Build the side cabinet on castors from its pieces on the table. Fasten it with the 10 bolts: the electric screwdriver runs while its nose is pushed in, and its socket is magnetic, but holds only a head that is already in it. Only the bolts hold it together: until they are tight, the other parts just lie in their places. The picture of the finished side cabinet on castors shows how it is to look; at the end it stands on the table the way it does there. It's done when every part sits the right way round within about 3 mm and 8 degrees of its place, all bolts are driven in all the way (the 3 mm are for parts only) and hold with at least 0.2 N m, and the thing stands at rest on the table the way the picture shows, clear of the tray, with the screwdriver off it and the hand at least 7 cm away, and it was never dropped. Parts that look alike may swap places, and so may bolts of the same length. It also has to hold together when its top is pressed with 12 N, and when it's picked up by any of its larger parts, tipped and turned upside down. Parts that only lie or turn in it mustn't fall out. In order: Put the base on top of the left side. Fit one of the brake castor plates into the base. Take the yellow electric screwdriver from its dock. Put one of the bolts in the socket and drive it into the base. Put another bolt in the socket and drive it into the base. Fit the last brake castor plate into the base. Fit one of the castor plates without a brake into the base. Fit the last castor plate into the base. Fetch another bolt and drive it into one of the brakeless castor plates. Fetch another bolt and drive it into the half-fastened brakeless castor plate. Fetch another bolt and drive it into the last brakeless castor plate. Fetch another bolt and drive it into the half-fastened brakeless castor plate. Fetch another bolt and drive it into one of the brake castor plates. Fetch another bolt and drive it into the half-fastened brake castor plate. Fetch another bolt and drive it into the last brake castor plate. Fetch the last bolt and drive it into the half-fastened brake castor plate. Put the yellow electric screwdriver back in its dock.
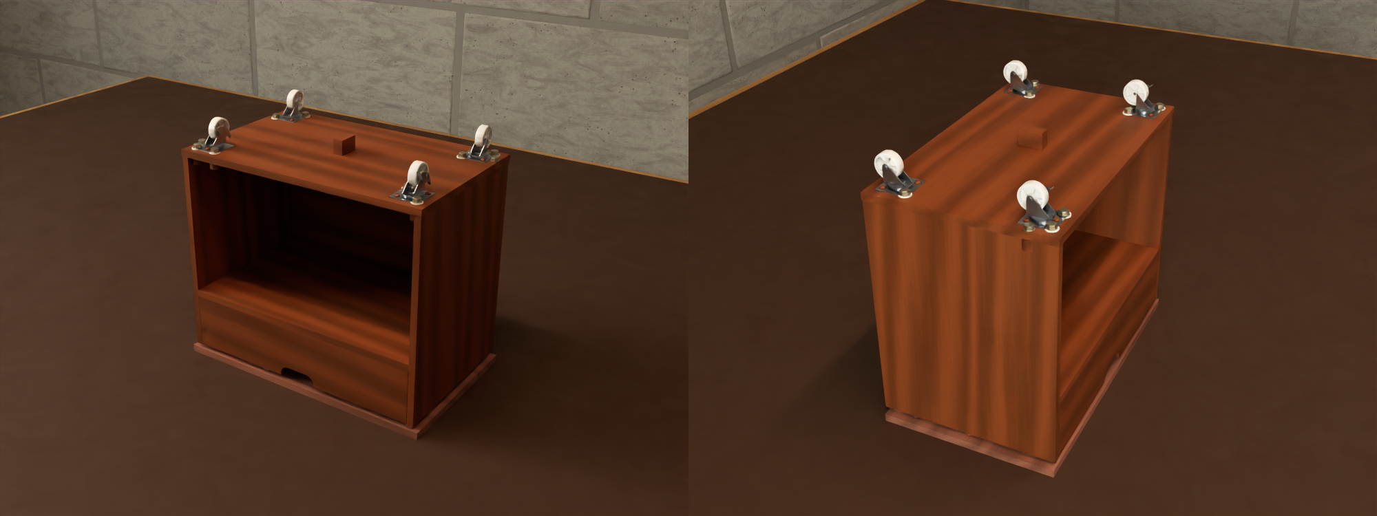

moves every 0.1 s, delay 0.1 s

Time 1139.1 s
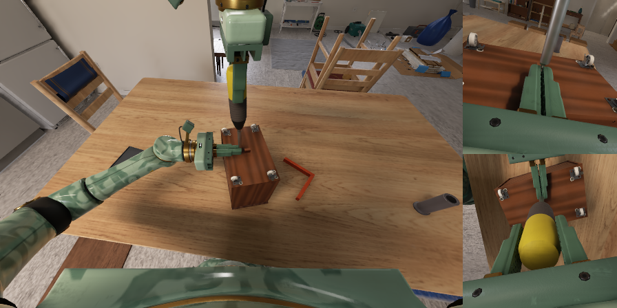C554 R505547323498600498486501599037e575501301 L511593323600502506506500400002e402591272 E500554

R501504500
R501505500
R500505499
R500504499
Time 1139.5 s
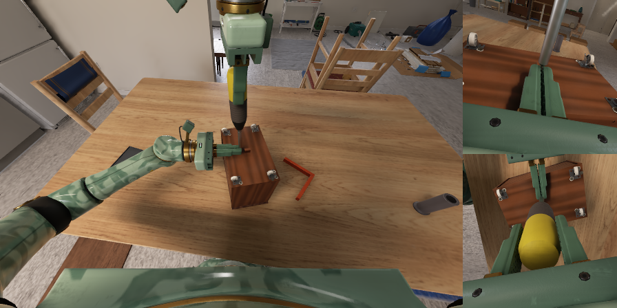C554 R505548323499600499486501599037e575501301 L511593323600502506506500400002e402591272 E500554

hold
hold
hold
R500500499
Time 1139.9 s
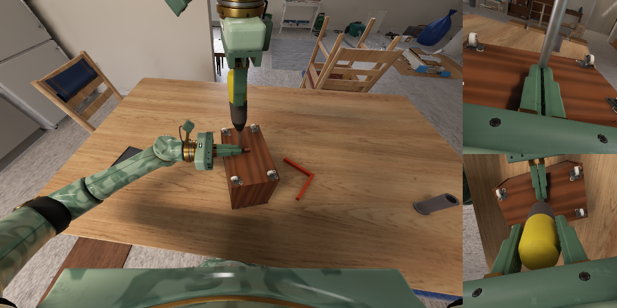C554 R505549323499600499486501599037e575502301 L511593323600502506506500400002e402591272 E500554

R499498499
R499498499
hold
hold
